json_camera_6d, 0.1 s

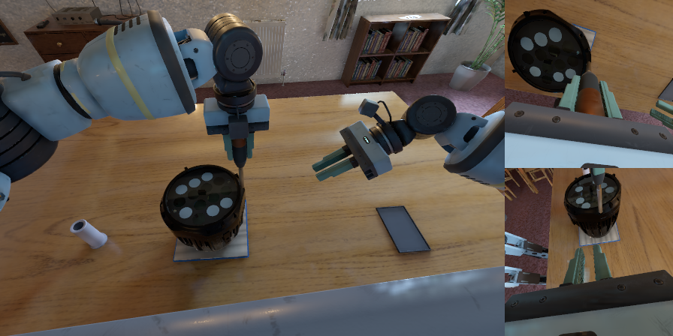R 150 7 471, -80 47 38, -13 -75 65, 16. L -27 -33 460, 1 65 76, 99 -10 8, 30. Base. Camera 629, 0 -66 -75
{"right": {"position": [0.150, 0.007, 0.471], "rotation": [-0.585, -0.471, -0.661, -0.130, -0.750, 0.649], "gripper": 0.016}, "left": {"position": [-0.027, -0.033, 0.460], "rotation": [-0.122, -0.751, 0.649, 0.993, -0.096, 0.075], "gripper": 0.030}, "base": [0.000, 0.000, 0.000]}

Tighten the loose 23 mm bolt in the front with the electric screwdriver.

{"right": {"position": [0.149, 0.007, 0.472], "rotation": [-0.584, -0.471, -0.661, -0.129, -0.751, 0.648], "gripper": 0.016}, "left": {"position": [-0.028, -0.032, 0.458], "rotation": [-0.122, -0.757, 0.642, 0.993, -0.091, 0.081], "gripper": 0.001}, "base": [0.000, 0.000, 0.000]}
